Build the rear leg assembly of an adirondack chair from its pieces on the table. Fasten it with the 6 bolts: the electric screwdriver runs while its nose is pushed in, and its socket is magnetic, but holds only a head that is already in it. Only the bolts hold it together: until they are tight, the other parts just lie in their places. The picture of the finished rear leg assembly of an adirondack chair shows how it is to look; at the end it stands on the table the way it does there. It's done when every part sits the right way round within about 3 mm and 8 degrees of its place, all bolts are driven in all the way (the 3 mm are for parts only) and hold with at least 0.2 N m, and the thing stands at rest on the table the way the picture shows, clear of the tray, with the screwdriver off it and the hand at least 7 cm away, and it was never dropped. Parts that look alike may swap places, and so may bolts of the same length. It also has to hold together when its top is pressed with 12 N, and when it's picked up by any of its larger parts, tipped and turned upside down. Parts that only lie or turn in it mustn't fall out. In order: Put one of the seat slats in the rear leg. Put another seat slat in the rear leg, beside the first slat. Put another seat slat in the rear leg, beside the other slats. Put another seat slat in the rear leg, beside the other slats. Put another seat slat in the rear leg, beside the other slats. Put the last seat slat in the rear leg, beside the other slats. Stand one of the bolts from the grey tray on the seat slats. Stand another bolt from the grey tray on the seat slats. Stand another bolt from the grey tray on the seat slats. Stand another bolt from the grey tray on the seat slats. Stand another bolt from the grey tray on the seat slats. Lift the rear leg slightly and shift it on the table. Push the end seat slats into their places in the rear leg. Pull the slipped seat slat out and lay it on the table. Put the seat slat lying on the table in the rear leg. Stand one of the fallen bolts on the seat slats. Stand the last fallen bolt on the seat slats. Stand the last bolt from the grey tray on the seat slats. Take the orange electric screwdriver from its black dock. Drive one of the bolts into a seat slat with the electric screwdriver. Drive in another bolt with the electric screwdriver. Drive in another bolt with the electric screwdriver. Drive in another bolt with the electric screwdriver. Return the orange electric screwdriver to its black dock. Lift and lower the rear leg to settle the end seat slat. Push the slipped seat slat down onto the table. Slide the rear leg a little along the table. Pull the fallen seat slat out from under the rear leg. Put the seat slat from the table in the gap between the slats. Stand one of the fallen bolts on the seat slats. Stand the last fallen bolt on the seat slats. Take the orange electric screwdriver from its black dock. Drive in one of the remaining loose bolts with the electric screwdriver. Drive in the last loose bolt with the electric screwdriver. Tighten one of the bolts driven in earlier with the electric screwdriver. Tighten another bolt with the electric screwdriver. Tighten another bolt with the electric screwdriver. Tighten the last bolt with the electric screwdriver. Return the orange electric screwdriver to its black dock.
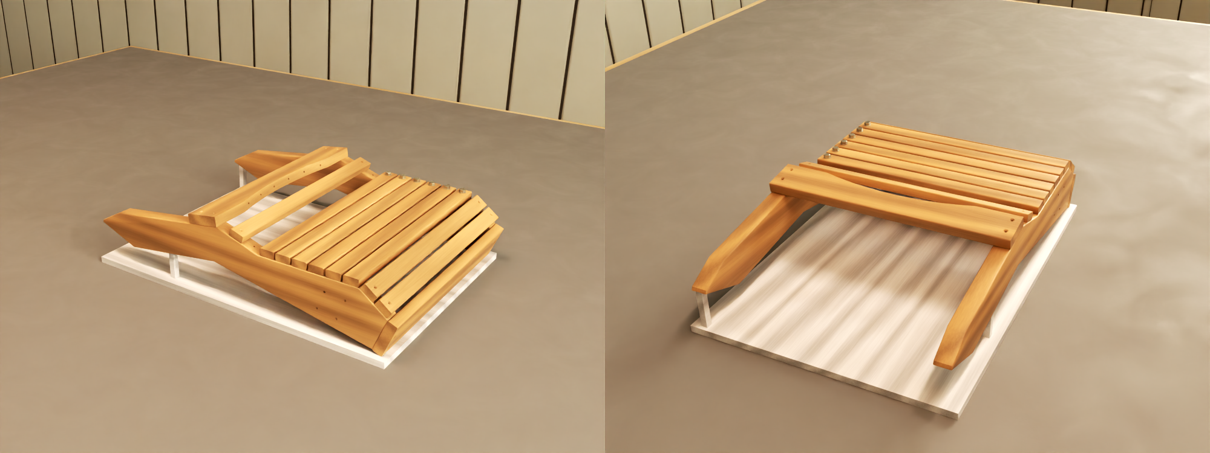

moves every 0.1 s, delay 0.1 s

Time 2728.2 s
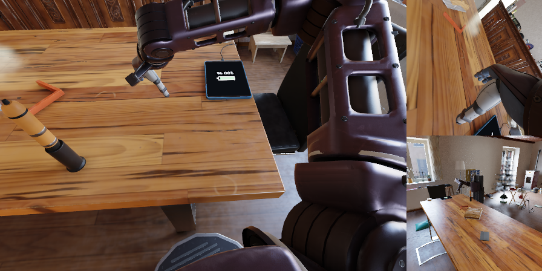C554 R468577347511596524422494562081t513489603i518589604m503590605r490590602l476588586e547523323 E476553

R460521472534461485500e465520508
R455517462535458488500e464522507
R452512452535457492500e463525505
R452507442535458496500e464527502
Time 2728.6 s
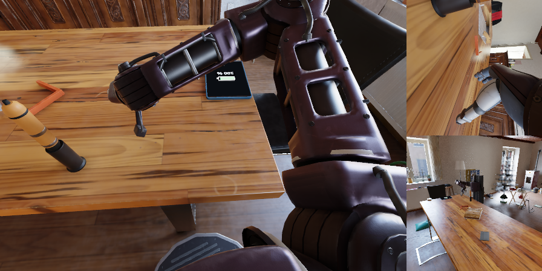C554 R454584339506573568401496513081t513489603i518589604m503590605r490590602l476588586e534531326 E476553

R457501435533461501500e466527500
R463497431530463505500e468527498
R471491432526468508500e473524497
R479490438521473509500
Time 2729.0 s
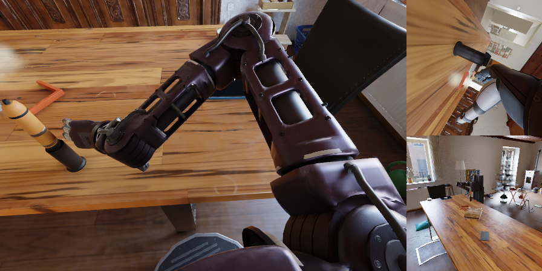C554 R435585316464537586409504459081t513489603i518589604m503590605r490590602l476588586e520541326 E476553

R485489445516478509500e481518495
R490489459512485508500
R496493474507491506500
R498496488503495503500
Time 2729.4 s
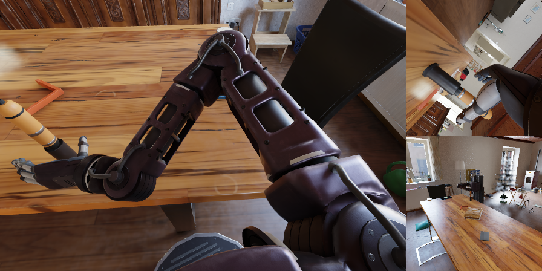C554 R428578295436512576424507435081t513489603i518589604m503589605r489590602l476588586e512547324 E476553

hold
hold
hold
hold
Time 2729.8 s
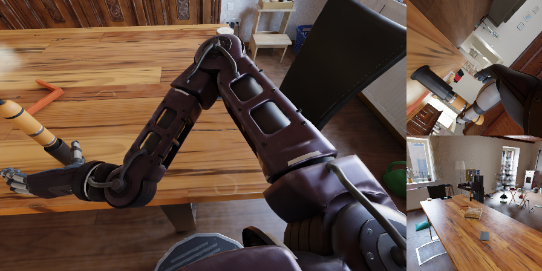C554 R428577292432508573427507432081t513489603i518589604m503589605r489590602l476588586e511547324 E476553

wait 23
R499500500t500508502i500495501m500495500r500495500l500497502
R498500502e502505501
R495500506i500494501m500495500r500495500l500496502e505510502
R489500514i500499500m501500500r500496500l501497502
R484501521t500506501i500498501m500499500
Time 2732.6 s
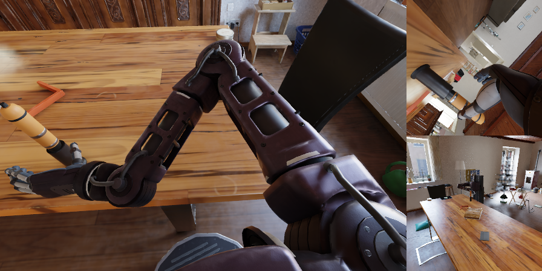C554 R427579293433508573427507432076t513496605i518584605m503585605r490585602l476584588e512551325 E476553

R481498525i500498500
R481500525
R481500525i500499500
R481499525i500499500
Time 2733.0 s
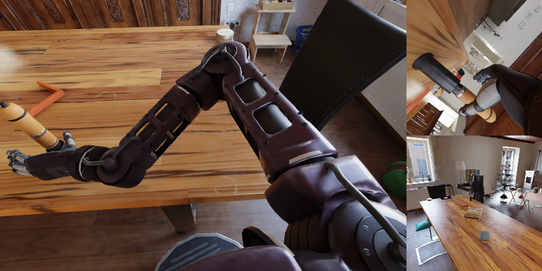C554 R420579302433508574427507432069t513501605i518581606m503584605r490582602l477581589e514551325 E476553

R482499524t500496499i500501500m500498500
R485499520
R489500514
R492499510
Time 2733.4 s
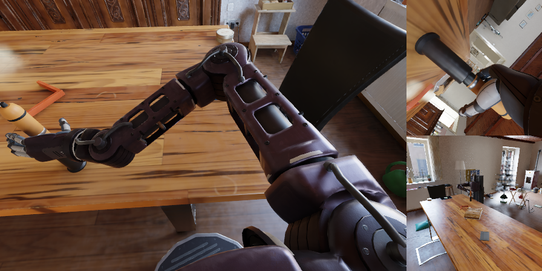C554 R413579312433508574427507432071t513499605i518581606m503583605r490582602l477581589e514551325 E476553

R493500507t500499500
R495500505
R497500502
R498500501
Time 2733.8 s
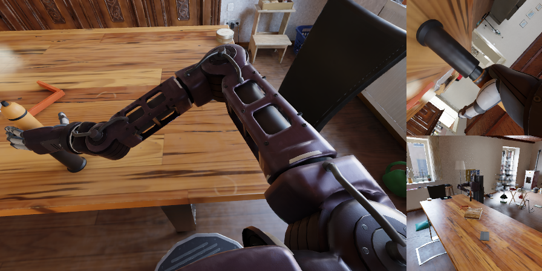C554 R410579315433508573427507432072t513497605i518582606m503582605r490582602l477581589e513552325 E476553

Rl499502499
hold
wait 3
R501499499l499503499
R502499500
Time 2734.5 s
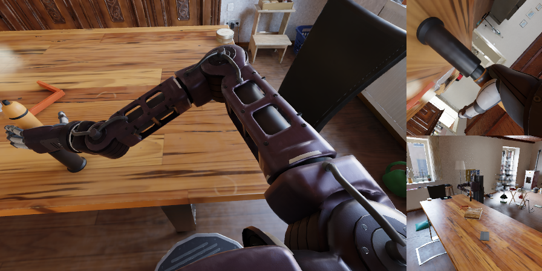C554 R410579316433508573427507432073t513497605i518582606m503582605r490582602l477581589e513552325 E476553

R502500501
R502500501l501500500
R502500502
R502500502l501498501
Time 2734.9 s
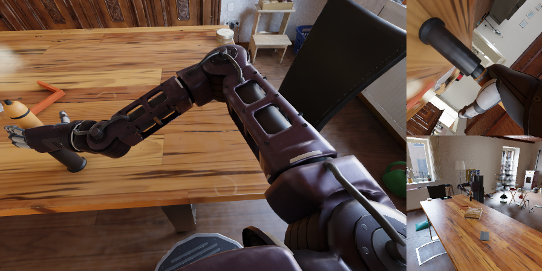C554 R411579316433508573427507432073t513497605i518582606m503582605r490582602l476584588e514552325 E476553

R502500502
R500500499
R499500499i500499500
hold
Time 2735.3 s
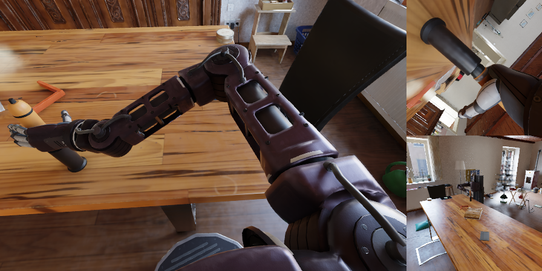C554 R411579317433508574427507432073t513497605i517583605m503582605r490582602l477582589e515552326 E476553

Ri500498500
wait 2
Rl499500500
hold
R500500501i501501500
R501500501t500504500i501500500m500495500r500495500l500499500
Rl501500500
Rt500504500i499500500m500495500r500495500l500501500
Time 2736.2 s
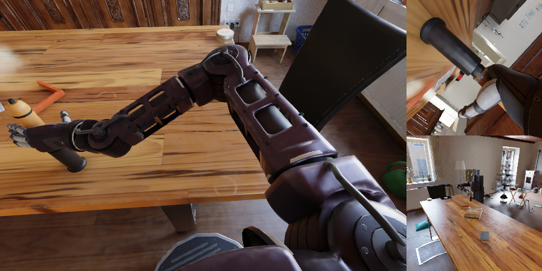C554 R411579317433508574427507432071t513498605i518581605m503581605r490581602l476581590e514552325 E476553

Rt500504500i499500500m500495500r500495500
Rt500504500m500495500r500495500
Rt500504500m500495500r500495500
Rt500504500m500495500r500495500
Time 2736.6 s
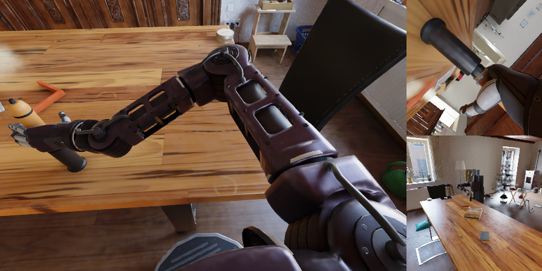C554 R411579317433508574427507432063t513503605i517581605m503574605r490574602l477581590e514552325 E476553

Rt500504500m500495500r500495500
Rt500504500m500495500r500495500
Rt500504500m500495500r500495500
Rt500504500m500495500r500495500
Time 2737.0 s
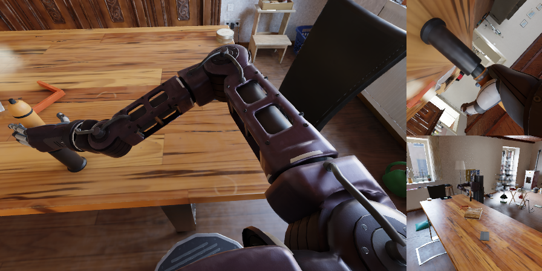C554 R411579317433508574427507432055t513507605i517581605m503568605r490568602l477581590e514552325 E476553

Rt500504500m500495500r500495500
Rt500504500m500495500r500495500
Rm500495500r500495500
Rt500503500m500495500r500495500
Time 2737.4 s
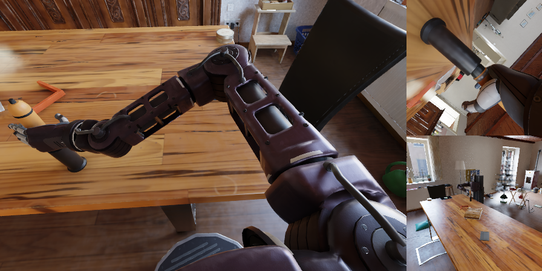C554 R411579317433508574427507432048t513512605i517581605m504562605r490562602l477581590e514552325 E476553

Rt500503500m500495500r500495500
Rt500503500m500495500r500495500
Rt500503500m500495500r500495500
Rt500504500m500495500r500495500
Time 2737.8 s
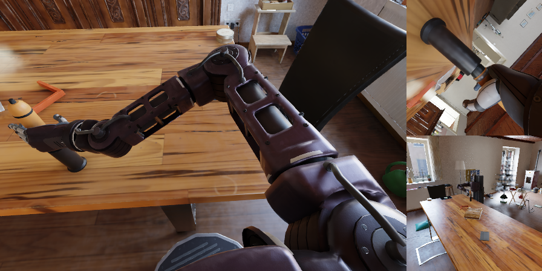C554 R411579317433508574427507432041t513515605i517581605m504556605r490556602l477581590e514552325 E476553

Rm500495500r500495500
Rt499504500m500495500r500495500
Rt499504500m500495500r500495500
Rt500504500m500495500r500495500
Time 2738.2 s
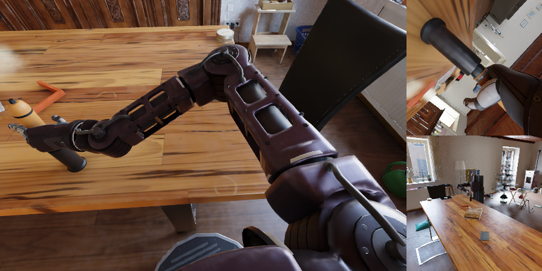C554 R411579317433508574427507432035t513519605i517581605m504550605r490550602l476581590e514552325 E476553

Rt500505500m500495500r500501500
Rt500504500m500500499r500502500
Rt500504500m500501500
Rt500504500m500502500
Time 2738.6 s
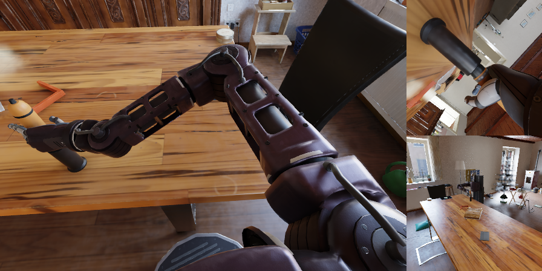C554 R411579317433508574427507432027t513524605i517581605m504546606r490549602l476581590e514552326 E476553

Rt500504500
Rt500505500
Rt500505500
Rt500505500
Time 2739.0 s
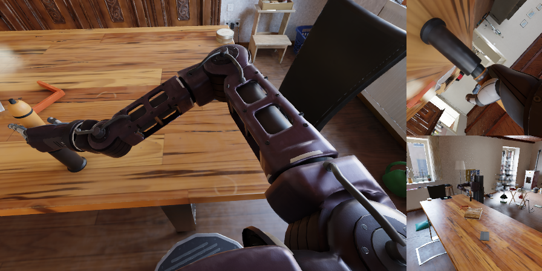C554 R411579317433508574427507432024t513529605i517581605m504548606r490550602l476581590e514552325 E476553

Rt500505500
Rt500505500
Rt500502499i500498500m500499499r500509500l500499500
hold
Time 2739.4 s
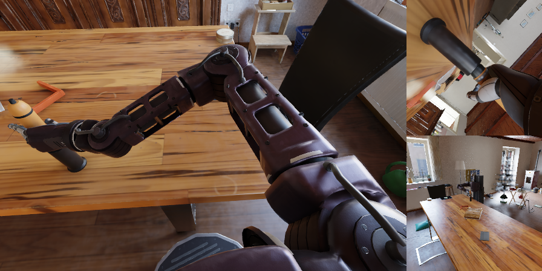C554 R411579317433508574427507432018t513534605i517581605m504548606r490550602l476581590e514552325 E476553

hold
Rm500499500l500499501
Rt500500499r500500499
Rr500499500
Rt500501500l500497501
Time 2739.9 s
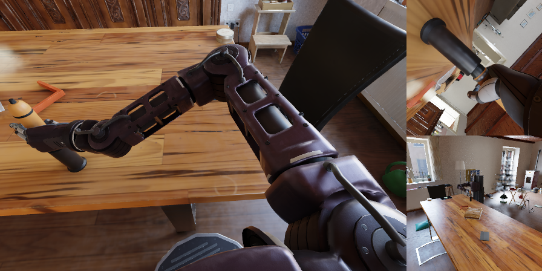C554 R411579317433508574427507432016t513535603i517580605m504547605r490558602l477578591e514552325 E476553

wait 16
Rt501510496i500494501m500497499l500499500
Rt503524487i500485501m500493497r500499499l500498501
Rt506534475i500476499m501489494r500498499l500497501
Ri500478498m501490494
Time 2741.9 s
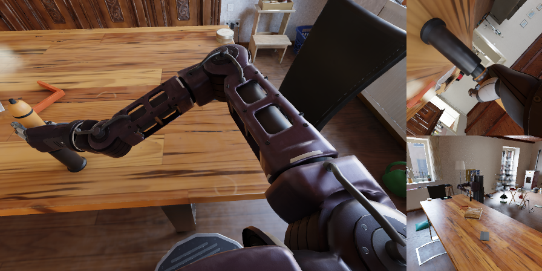C554 R411579317433508574427507432003t514545600i517575606m503545604r490557602l476575592e514552326 E476553

Rt502516489i500483497m500490496r500495499
Rt500510496i500488498l501498500
Rm499494499r500496499
Rt500514491m499494498r500497499
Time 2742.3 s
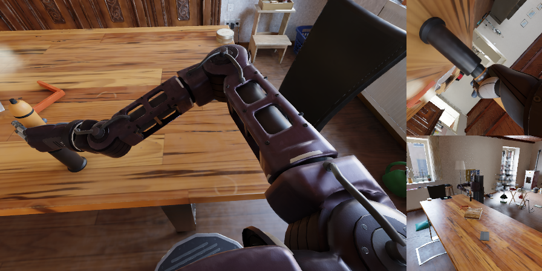C554 R411579317433508574426507433000t517558593i518561605m505537601r490553601l477572592e514552325 E476553

R501500501t501516489r500497500
R501499501t500516488m499494497l500499500
R501497500502499498500r500498500
R500494499504499497500
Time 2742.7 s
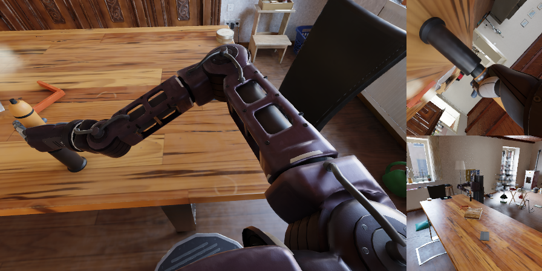C554 R411579317433508574426507433000t516558594i518561605m505537602r490549601l477571592e514552325 E476553

R499488499505499496500r500501501
R498482498505499496500
R498477497i500489497m500496498
R499473497502500498500r500502500
